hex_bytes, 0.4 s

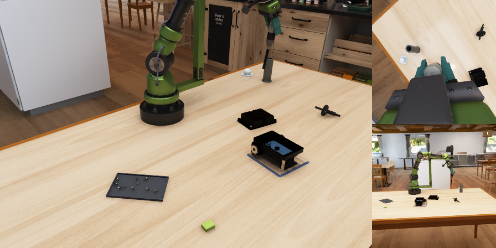R 363 277 1312, 40 90 14, 29 2 -96, 35. Camera 553, 0 48 88, 100 0 0

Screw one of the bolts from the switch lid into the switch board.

5BFB72827639811B1EFEE
